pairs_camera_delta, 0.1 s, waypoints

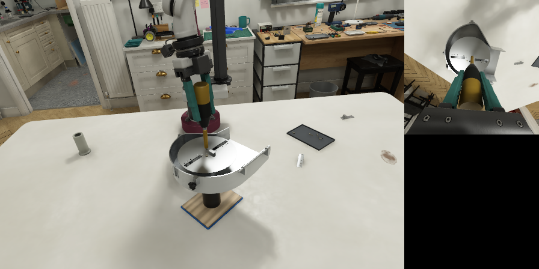R 4 -53 633, 21 89 40, 76 -41 51, 36. Camera 613, -9 -83 -56

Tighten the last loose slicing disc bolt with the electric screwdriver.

position x=+2 y=+1 z=+0 rotation rx=+0.3 ry=+1.0 rz=-0.3 grip=-36
